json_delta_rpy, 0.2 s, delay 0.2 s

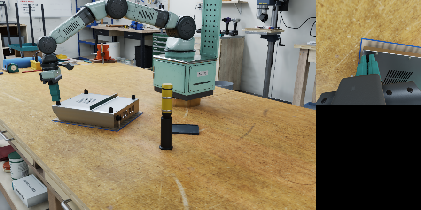R 621 -125 859, -7 6 -100, -64 -77 0, 6. Camera 1094 1133 1217, -61 -74 -29, -78 63 1

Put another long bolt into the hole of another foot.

{"arm": {"grip": 0.22}}
